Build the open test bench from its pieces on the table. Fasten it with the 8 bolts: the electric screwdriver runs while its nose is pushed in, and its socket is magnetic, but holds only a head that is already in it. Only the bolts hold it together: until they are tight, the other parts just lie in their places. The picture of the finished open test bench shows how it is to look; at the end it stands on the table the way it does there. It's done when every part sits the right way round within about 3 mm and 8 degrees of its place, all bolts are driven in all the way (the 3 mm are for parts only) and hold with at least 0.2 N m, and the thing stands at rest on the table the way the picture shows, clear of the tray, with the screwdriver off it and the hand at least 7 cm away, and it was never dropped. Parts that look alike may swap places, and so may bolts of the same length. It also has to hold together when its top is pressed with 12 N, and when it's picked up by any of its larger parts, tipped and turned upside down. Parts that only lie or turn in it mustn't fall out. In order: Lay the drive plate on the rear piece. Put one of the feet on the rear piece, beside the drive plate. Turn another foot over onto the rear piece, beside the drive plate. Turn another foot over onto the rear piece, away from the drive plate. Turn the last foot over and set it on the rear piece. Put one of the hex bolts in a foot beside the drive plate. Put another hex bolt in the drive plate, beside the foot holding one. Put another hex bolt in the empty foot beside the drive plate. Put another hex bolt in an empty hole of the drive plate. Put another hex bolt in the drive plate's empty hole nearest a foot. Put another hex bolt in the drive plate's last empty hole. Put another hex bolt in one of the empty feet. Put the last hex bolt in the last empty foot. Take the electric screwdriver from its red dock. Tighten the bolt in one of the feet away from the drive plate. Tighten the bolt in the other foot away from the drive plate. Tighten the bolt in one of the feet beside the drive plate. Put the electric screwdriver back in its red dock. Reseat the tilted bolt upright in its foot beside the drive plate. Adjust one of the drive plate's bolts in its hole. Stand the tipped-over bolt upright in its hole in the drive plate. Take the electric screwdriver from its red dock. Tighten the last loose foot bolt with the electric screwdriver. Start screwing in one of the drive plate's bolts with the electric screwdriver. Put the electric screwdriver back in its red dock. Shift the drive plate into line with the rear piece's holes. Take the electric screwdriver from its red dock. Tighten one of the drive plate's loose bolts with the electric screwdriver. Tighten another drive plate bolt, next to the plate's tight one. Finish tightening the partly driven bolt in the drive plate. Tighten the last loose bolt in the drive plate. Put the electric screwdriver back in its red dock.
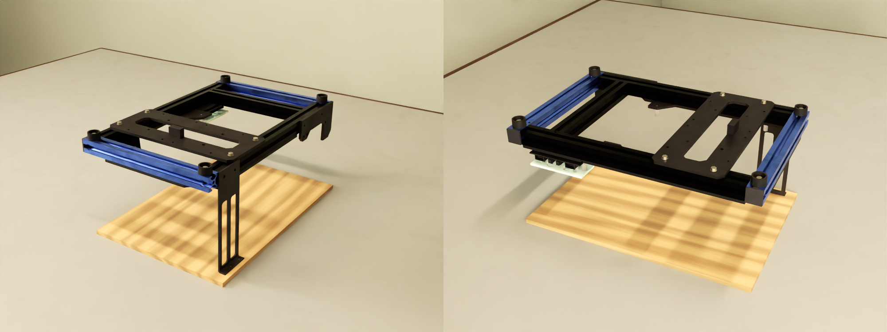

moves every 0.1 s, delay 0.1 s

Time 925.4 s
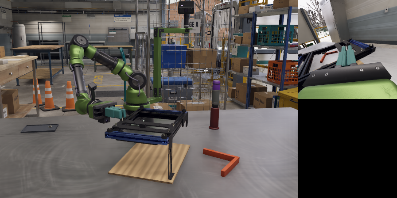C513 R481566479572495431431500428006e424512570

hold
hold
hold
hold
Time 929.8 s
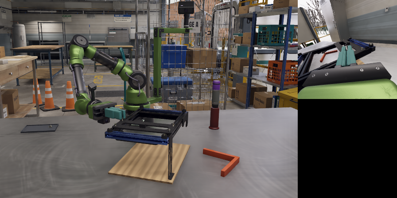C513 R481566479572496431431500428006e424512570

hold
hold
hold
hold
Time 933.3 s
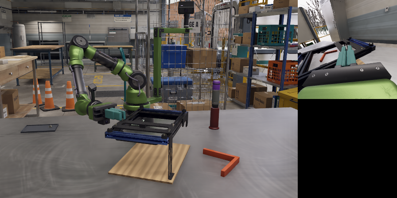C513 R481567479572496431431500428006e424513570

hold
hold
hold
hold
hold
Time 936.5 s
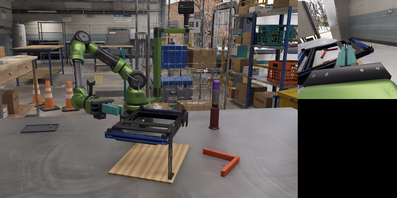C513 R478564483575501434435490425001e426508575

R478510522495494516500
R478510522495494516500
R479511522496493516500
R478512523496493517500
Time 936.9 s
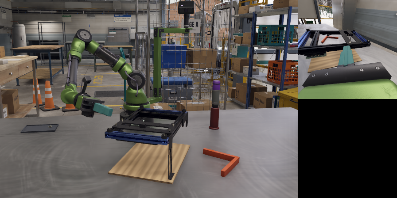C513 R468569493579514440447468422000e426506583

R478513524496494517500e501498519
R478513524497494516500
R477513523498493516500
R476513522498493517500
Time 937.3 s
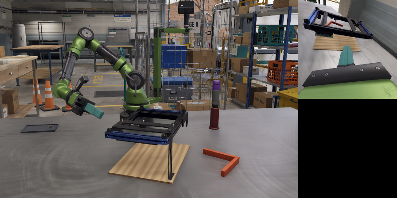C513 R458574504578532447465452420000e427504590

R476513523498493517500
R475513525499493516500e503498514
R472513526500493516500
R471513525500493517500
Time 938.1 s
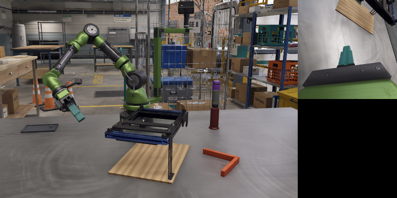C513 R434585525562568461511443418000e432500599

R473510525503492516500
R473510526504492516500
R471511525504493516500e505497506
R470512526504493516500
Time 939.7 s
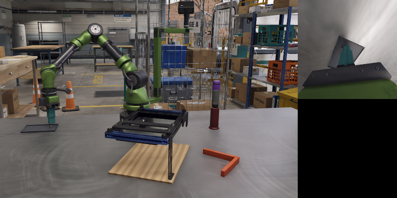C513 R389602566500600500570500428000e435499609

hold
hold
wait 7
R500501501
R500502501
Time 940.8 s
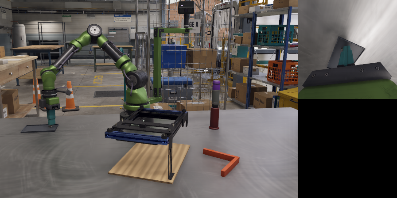C513 R389603566500600500570500428000e435500609

R500503500
R501503500
R501503500
R500504500
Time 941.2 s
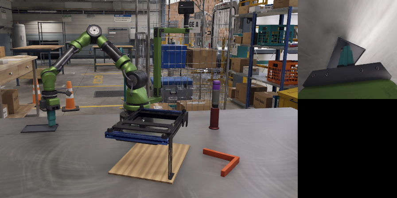C513 R389604566500600500570500428000e434500609

R500503500
R500502500
R500503499
R499503497
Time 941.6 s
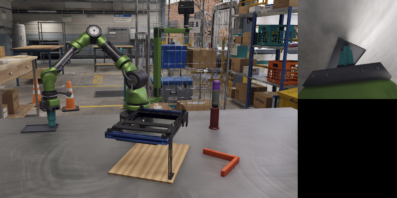C513 R389605566500600500570500428000e434501609

R498503496
R497502496
R496502495
R495502494
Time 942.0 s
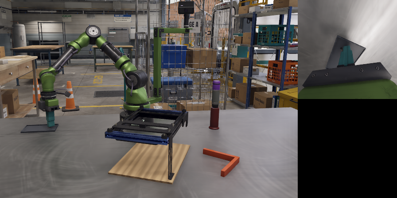C513 R388605565500600500570500428000e433501609

R496502494
R496502494
R495502493
R495502493
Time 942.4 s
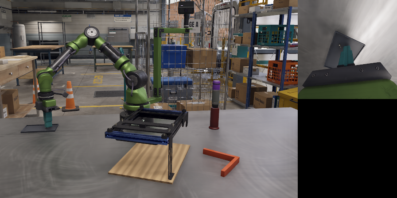C513 R386605562500600500570500428000e432503607

R496502494
R497502495e495506501
R498502497
R498502498e497506504
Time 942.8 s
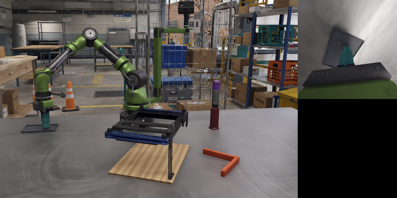C513 R384605560500600500570500428000e430504606

R499502498
R499502499
hold
R500502499
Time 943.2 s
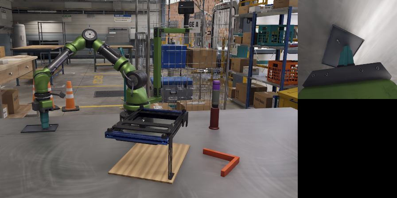C513 R384605559500600500570500428000e429506607

hold
hold
hold
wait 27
R501499500
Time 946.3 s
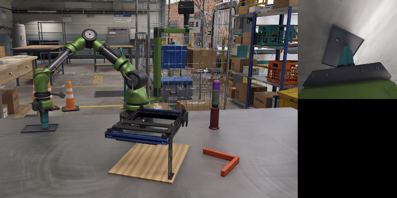C513 R384605559500600500570500428000e429506607

R503495501
R504491503
R505491506
R504493506500500500530
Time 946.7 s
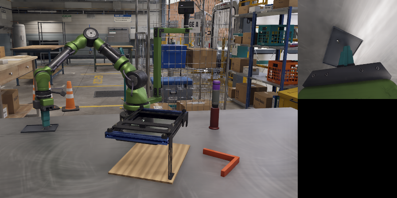C513 R385602560500600500570500428000e430504607

R503498504
hold
R501500501
hold
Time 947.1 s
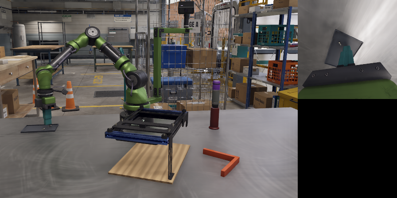C513 R386602562500600500570500428006e432503609

R500500500
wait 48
R500500500500500500483
hold
R499501500
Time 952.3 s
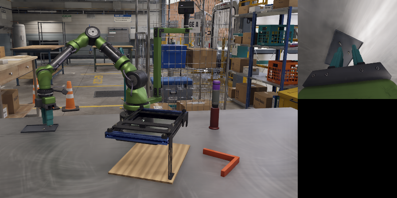C513 R386602562500600500570500428030e432502609

R498503499
R498504497
R498505497
R498505498
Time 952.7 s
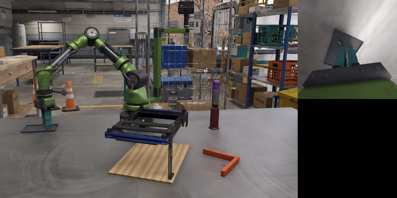C513 R386603561500600500570500428013e431503608

R498506499
R499506499
R500505499
R500505500
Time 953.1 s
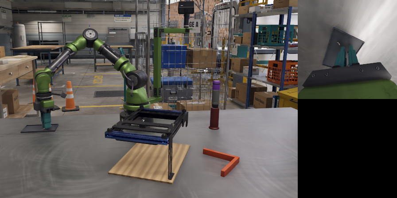C513 R385605560500600500570500428013e430505608

R500504500
R500503500
hold
R500501501500500500487
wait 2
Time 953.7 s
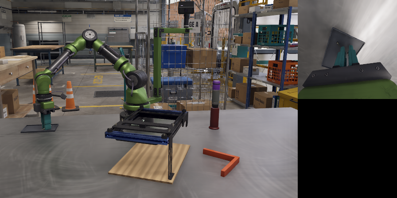C513 R385607560500600500570500428013e429506608

hold
R500501500
hold
hold
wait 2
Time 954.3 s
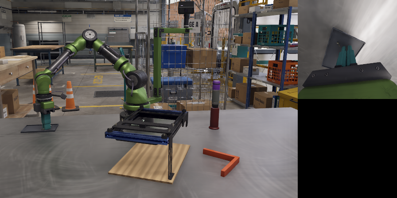C513 R385607560500600500570500428006e429506608

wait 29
R501495499
R502489498500499501500
R506483495500495503500
R512480491500490504500
R518480488501487506500
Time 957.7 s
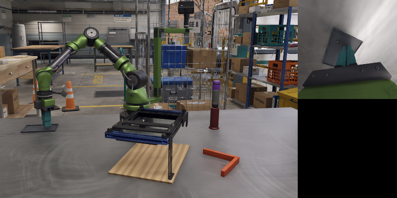C513 R386602559498600500572501431006e432503608

R521482487501485508500
R522483486501484508500
R522484486502484508500
R522484485503484508500
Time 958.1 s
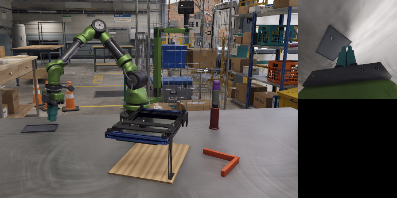C513 R395594554487599499585511448006e441493606

R522484485503485508500
R523485484504485508500
R524486483504485508500
R525485485504485508500
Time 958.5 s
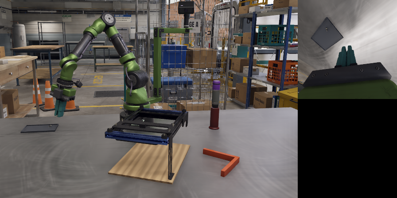C513 R405587547474597500592525471006e452485601

R525484487505485508500
R525485488506485508500
R526487488506485508500
R525489489507485508500e522495497
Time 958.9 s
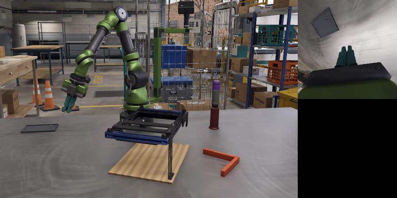C513 R416580541461592499592538495006e468478595

R524490490507486508500
R525488490507486508500
R525487489507486509500
R525488489508486509500
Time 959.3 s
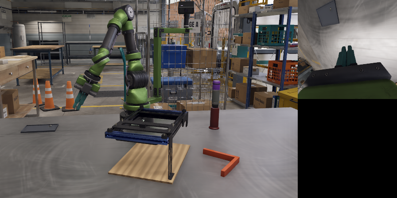C513 R428575536450587499585549520006e473477596

R526491489508487509500
R526493489508487509500
R526493490509487509500
R527493490509487509500
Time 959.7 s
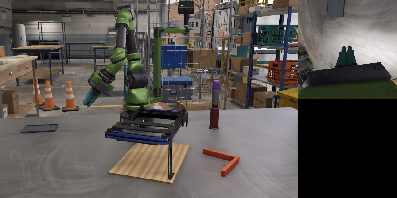C513 R439570531438579497570557542006e476477594

R527493490509488509500
R526494490510488509500
R525494491510488509500
R524495492510489509500
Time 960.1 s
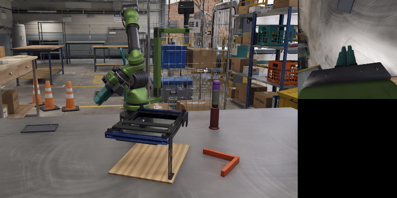C513 R451567527428569495552558563006e482476587

R524495492510489510500
R525495493510489510500
R525494493510489510500
R525494493511490510500
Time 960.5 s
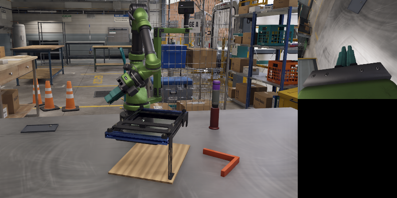C513 R462565524419559491530554579006e491476581

R525495493511490510500
R525496494511490510500
R525496493511490510500
R523496493511491510500
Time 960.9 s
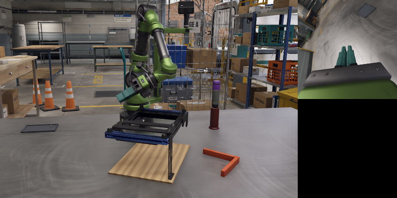C513 R474562521413547487509542590006e502478576

R522497494511491511500
R522497495511491511500
R523496496511491511500
R522496496511491511500
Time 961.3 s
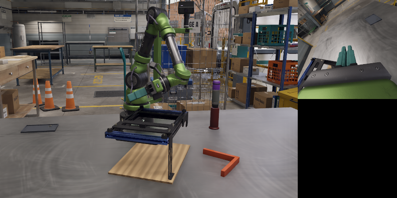C513 R484561518408535481490526596006e512481573

R521496496511491511500
R518498497510493509500
R514501497508495508500
R509504498505496506500
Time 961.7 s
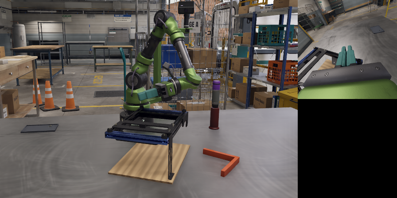C513 R493559517406523474475507596006e520485572

R506507499503497503500
R503507499
R502506500
R501504500
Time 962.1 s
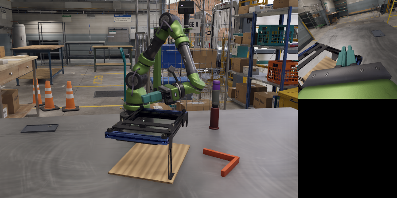C513 R496562516406519471470500595006e525488571

hold
hold
hold
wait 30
R500500502
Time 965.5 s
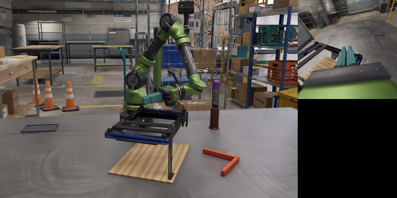C513 R497563516406519471470501596006e526488570

R499500503
R499500505
R498500507
R498500508
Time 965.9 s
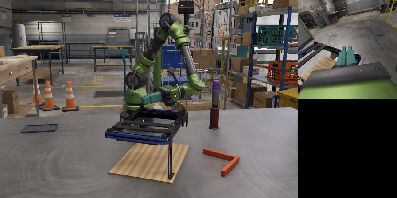C513 R496563518406519471470501595006e525488571

R498500508
R498501509
R497502510
R497502509
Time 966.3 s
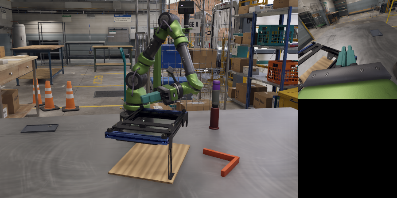C513 R495563522406519471470501596006e524487572

R498503506
R499504504
R499504501
R499503500
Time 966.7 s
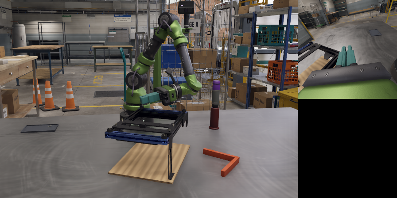C513 R494565524406519471470501596006e524487573

R500502500
hold
hold
hold
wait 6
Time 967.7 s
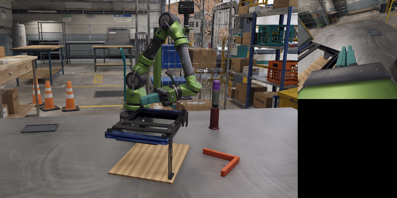C513 R494565524406519471470501596006e525487572

hold
hold
hold
R499500500
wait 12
R500501499
R500502499
R500502500
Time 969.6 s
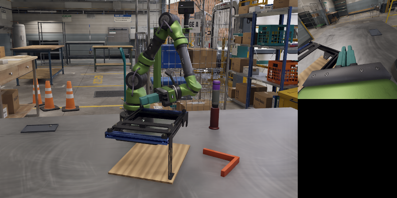C513 R494565524406519471470501596006e525487572

R500502501
R500503501501500500500
R500503500501500500500
hold
